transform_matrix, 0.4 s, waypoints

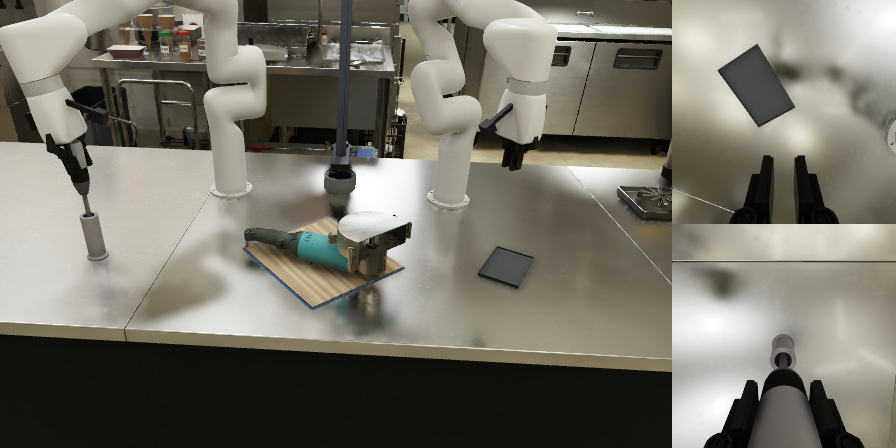R 457 -559 247, 1 22 -98, 100 0 1, 38. L 365 400 260, 0 1 -100, -87 -50 0, 15. Camera 1468 48 674, -88 -3 -48, -5 100 3
right matrix: -0.002 1.000 0.008 0.457 0.975 0.000 0.222 -0.559 0.222 0.008 -0.975 0.247; gripper: 0.038
left matrix: 0.502 -0.865 0.001 0.365 -0.865 -0.502 0.005 0.400 -0.004 -0.003 -1.000 0.260; gripper: 0.015

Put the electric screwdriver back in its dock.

right matrix: 0.002 1.000 0.005 0.457 0.977 -0.003 0.214 -0.559 0.214 0.005 -0.977 0.211; gripper: 0.000
